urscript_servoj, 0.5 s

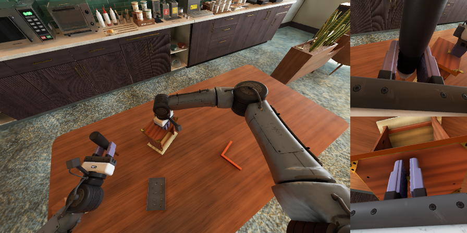R joints 87 31 -102 92 87 -77 -148, 555 -139 208, 1 0 -100, -49 87 -1, 9. L joints 40 50 -63 128 -24 -39 -100, 512 126 309, 87 -49 -1, -49 -87 0, 30. Torso joints 384. Base. Head -27 54. Camera 225 -33 764, 52 -27 -81, -45 -89 0
servoj([1.5179, 0.5415, -1.7775, 1.6053, 1.5100, -1.3388, -2.5821]) # right
rq_move(231) # right
servoj([0.6946, 0.8793, -1.1049, 2.2334, -0.4247, -0.6778, -1.7522]) # left
rq_move(174) # left
set_torso([0.384])
set_base([0.000, 0.000, 0.0000])
set_head([-0.4714, 0.9416])

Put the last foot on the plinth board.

servoj([1.5355, 0.5439, -1.7633, 1.6063, 1.5261, -1.3614, -2.5356]) # right
rq_move(239) # right
servoj([0.6955, 0.8786, -1.1043, 2.2326, -0.4248, -0.6773, -1.7521]) # left
rq_move(255) # left
set_head([-0.4729, 0.9409])
